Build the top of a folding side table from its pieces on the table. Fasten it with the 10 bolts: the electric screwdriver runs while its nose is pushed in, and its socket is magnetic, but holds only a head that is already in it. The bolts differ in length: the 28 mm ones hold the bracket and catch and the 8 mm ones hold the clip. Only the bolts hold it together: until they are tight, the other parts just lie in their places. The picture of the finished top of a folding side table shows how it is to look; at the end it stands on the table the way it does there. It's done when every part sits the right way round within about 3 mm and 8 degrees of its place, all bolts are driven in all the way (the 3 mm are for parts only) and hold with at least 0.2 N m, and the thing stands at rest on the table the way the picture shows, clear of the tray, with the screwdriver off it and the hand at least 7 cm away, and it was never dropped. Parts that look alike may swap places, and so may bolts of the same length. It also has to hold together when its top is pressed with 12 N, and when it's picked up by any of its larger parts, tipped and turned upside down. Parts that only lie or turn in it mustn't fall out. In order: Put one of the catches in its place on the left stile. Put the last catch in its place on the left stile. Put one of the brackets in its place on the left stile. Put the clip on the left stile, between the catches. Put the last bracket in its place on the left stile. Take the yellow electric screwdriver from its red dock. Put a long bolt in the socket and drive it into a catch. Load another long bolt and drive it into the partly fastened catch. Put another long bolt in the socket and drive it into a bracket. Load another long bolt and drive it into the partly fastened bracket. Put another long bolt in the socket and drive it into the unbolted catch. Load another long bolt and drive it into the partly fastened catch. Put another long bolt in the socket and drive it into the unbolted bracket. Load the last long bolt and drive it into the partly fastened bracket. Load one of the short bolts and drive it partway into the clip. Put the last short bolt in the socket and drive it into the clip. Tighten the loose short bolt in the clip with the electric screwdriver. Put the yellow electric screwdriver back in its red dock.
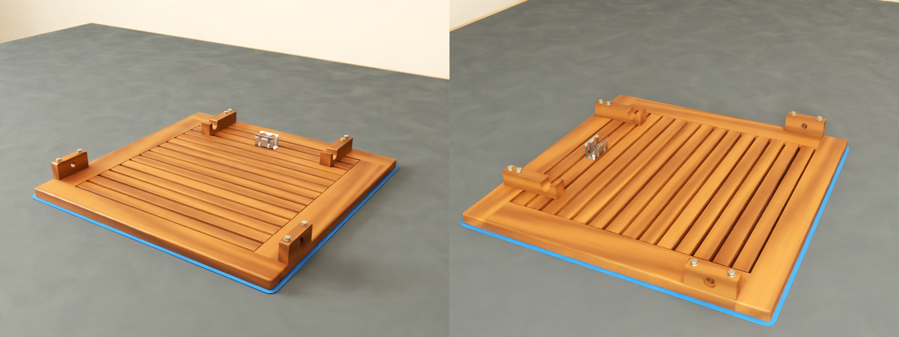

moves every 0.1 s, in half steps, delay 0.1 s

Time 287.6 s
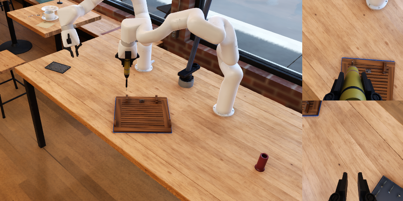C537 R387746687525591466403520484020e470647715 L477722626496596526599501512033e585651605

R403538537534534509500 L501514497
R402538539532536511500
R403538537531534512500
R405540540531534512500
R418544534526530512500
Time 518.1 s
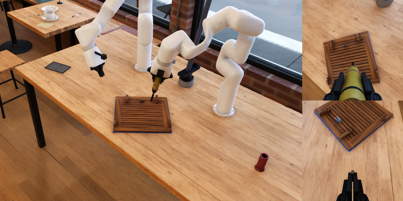C537 R438749639544583466439500421001e487642711 L517717585486591539597521486033e620641606

L409480559518496522500
L409480559516496523500
L412482555518494522500
L411484557518494522500
L410490556518496522500
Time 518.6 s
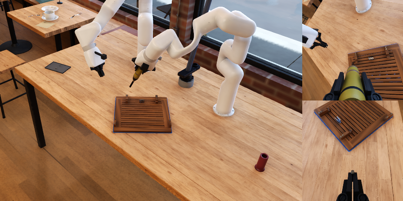C537 R438749639544583466439500421001e487642711 L494712600469579552591540494033e611642604

L412492559518496522500
L417494556517496520500
L430498546512496516500
L442510536509496511500
L460520527505498509500
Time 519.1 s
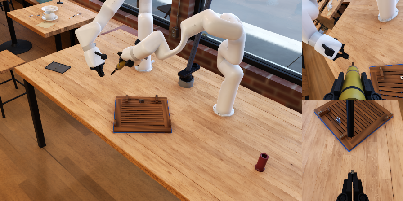C537 R438749639544583466439500421001e487642711 L472710614455565561584554503033e599645602

L474520516
L486512508
L494506506500500500500
hold
hold
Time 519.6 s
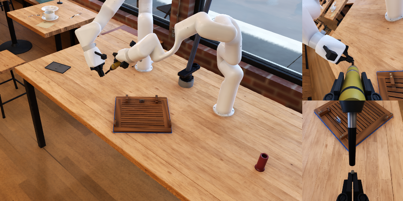C537 R438749639544583466439500421001e487642711 L466715619453562563582557505033e593647601

hold
hold
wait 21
R503496498
R507490496
R510486494
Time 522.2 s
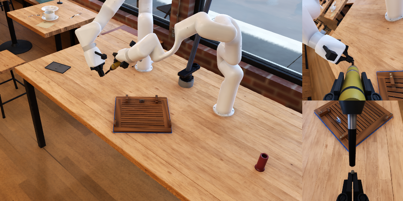C537 R439749639544583466439500421001e487642711 L466715619453562562582557505033e593647601

R509488495
R507492496
R503492498
R503494498
R503494498
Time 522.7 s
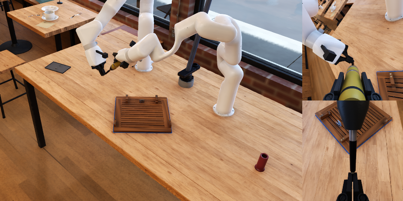C537 R440746638544583466439500421001e490642711 L466715619453562562582557505033e593647601

R503494498
R503494498
hold
R502498499
hold
hold
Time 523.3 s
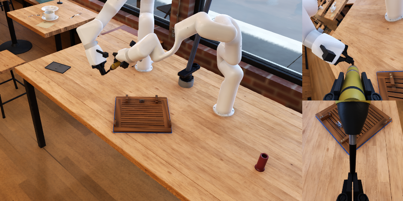C537 R441745637544583466439500421001e491642711 L466714619453562563582557505033e593647601

hold
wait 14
R502500499500500500514
R502500499500500500508
hold
hold
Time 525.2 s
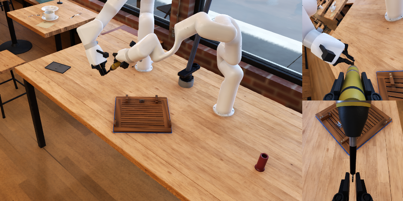C537 R441745637544583466439500421014e491642711 L466715619453562562582557505033e593647601

R498500501
R493492504
R486482508
R472464520502502499500 L506492494
R459452532504506500506 L513486487
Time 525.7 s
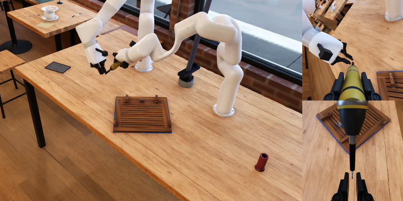C537 R440743638544583466439500421014e492642711 L466715619453562562582557505033e593647601

R436460549512516500500 L530484472498500497500
R424482559521524499500 L550490460494500490500
R414504570526532500500 L570498445489500486500
R413510568527534502500 L582502435487500482500
R411514569527536502500 L590504433485500479500
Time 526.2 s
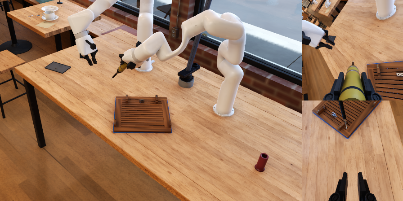C537 R422737652537588471425511435020e489642713 L478713609458569558586551502033e601644602

R407514570528538504500 L593504430484500477500
R409516566526538505500 L591504434485502479500
R411522565525538506500 L592506432485500479500
R410528567523540507500 L591504430485500479500
R409528566522540510500 L592504432484500477500
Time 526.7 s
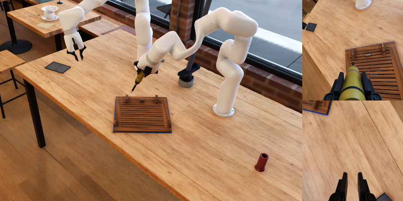C537 R398742670527595482407520468020e477644715 L502714592472584547594534497033e613641604

R411530565522538510500 L591506430485500479500
R411532562521538511500 L592506432485500479500
R411540562519540512500e448526511 L592504432484500477500
R411544562519542512500 L590502433484502477500
R416544559516540511500 L581504438485502479500
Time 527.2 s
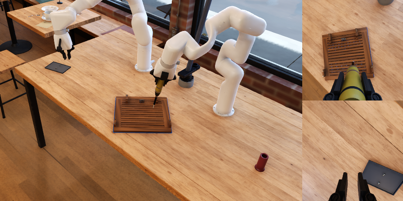C537 R374751688514599492401515507020e464650717 L525716574489593534599515493033e622641607

R418540558516540514500 L576508441487500482500
R425546558514536515500 L558520457490500487500
R440550547510530513500 L535536473495500491500
R457558534508522509500 L519542488497500495500
R474564523506512506500 L507534493
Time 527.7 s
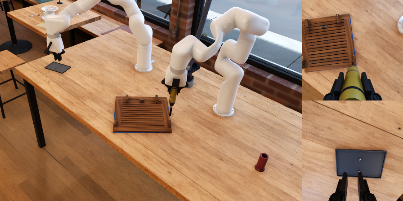C537 R356763702504600502408503539020e452659718 L540721563500597526600502492033e625641608

R488556507502504503500 L501518497
R495542503 L500506500
R497520499
L500500500499500498500
hold
